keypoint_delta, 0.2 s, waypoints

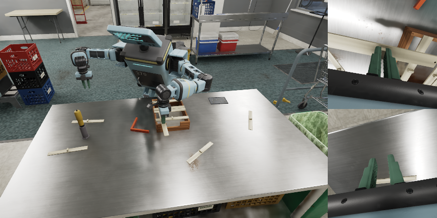R -595 740 1286, -1 100 0, 99 1 14, 22. L -4 761 898, 0 100 -1, -17 1 98, 7. Base. Camera 1681, 0 60 80, 100 0 0

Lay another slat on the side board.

R500500500500500500500500500 L516499520507500495491500508 B500500500
